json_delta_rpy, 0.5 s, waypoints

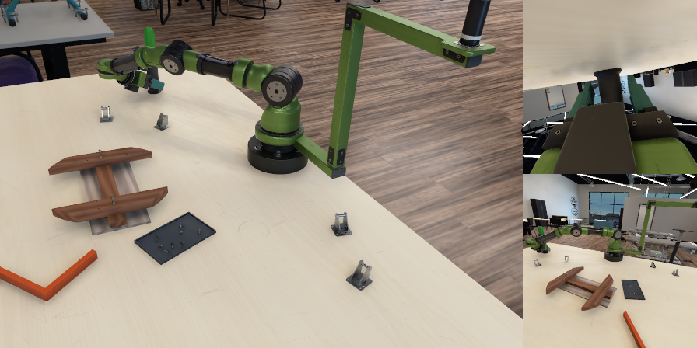R 170 -598 31, -75 -44 -50, 51 -86 0, 62. Camera 602 977 674, -42 -74 -54, -88 47 3

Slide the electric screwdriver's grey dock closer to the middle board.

{"arm": {"position": {"x": -7.0, "y": -4.2, "z": -5.8}, "rotation": {"roll": 0.0, "pitch": -0.1, "yaw": 0.0}, "grip": 0.24}}
